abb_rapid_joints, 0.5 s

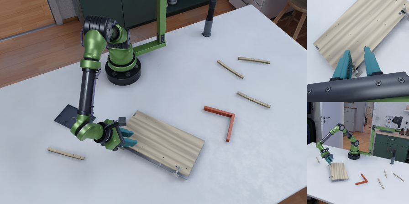R joints 32 39 -4 91 9 93 13, 397 -129 94, 4 65 -76, 100 -6 1, 30. Camera 854 -260 967, -53 26 -81, 45 90 0
MoveAbsJ [32.5,39.5,-3.6,90.8,9.3,92.8,12.5], vmax, fine, tool0;
g_MoveTo 30.1;

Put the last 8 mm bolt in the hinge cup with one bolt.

MoveAbsJ [33.0,28.3,-10.4,105.2,-2.5,75.3,5.5], vmax, fine, tool0;
g_MoveTo 33.1;
